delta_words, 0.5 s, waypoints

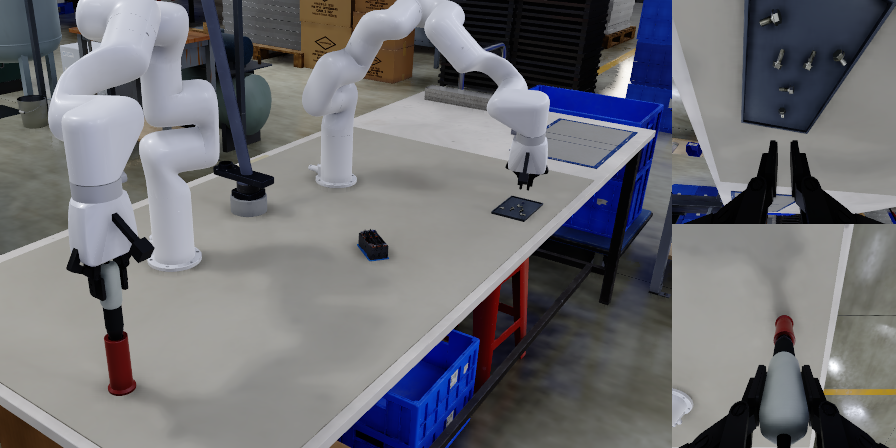R -360 574 1028, 0 100 0, -58 0 -82, 36. L 550 717 1900, 11 94 33, -95 0 33, 13. Camera 788, 1 41 91, 100 -2 0

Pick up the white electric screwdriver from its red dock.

R right 1 up 78 tipaway 0 close 36 L right 0
